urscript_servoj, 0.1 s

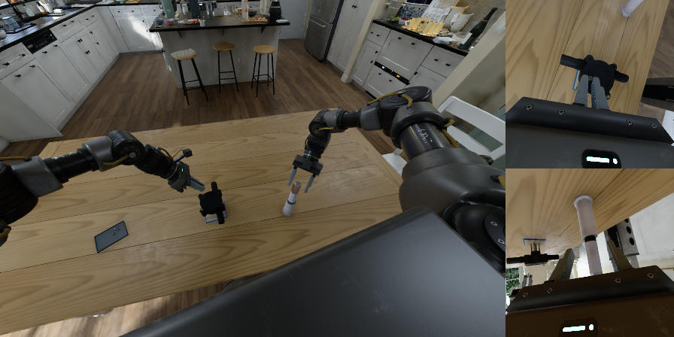R joints 85 47 -122 79 -61 53 -9, 412 -333 900, -49 59 -64, -77 -64 0, 60. L joints 81 22 -100 84 -51 17 -113, 529 42 927, -16 -54 -83, -98 1 18, 8. Torso joints 803. Base. Camera 121 -26 1493, 59 -22 -78, -35 -94 0
servoj([1.4750, 0.8256, -2.1323, 1.3785, -1.0636, 0.9205, -0.1656]) # right
rq_move(115) # right
servoj([1.4198, 0.3846, -1.7455, 1.4728, -0.8918, 0.2935, -1.9783]) # left
rq_move(236) # left
set_torso([0.803])
set_base([0.000, 0.000, 0.0000])

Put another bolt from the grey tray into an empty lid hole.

servoj([1.4754, 0.8267, -2.1308, 1.3810, -1.0636, 0.9191, -0.1634]) # right
servoj([1.4447, 0.2774, -1.8072, 1.3897, -0.8544, 0.3602, -2.2405]) # left
rq_move(255) # left
